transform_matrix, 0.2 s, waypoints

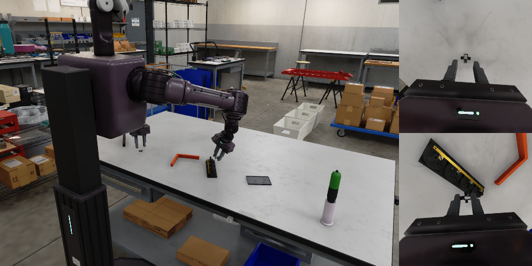R 571 -196 67, 7 37 -93, 18 91 38, 24. L 493 284 39, 0 0 -100, 91 -41 0, 36. Base. Camera -655 -864 719, 79 51 -35, 55 -84 2
right matrix: -0.982 0.178 0.069 0.571 0.191 0.909 0.372 -0.196 0.003 0.378 -0.926 0.067; gripper: 0.024
left matrix: 0.408 0.913 0.001 0.493 0.913 -0.408 0.001 0.284 0.001 0.001 -1.000 0.039; gripper: 0.036
base: 0.000 0.000 0.000

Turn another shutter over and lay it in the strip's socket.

right matrix: -0.980 0.186 0.072 0.562 0.199 0.907 0.371 -0.180 0.004 0.378 -0.926 0.062; gripper: 0.012
left matrix: 0.408 0.913 0.002 0.493 0.913 -0.408 0.000 0.283 0.001 0.001 -1.000 0.039
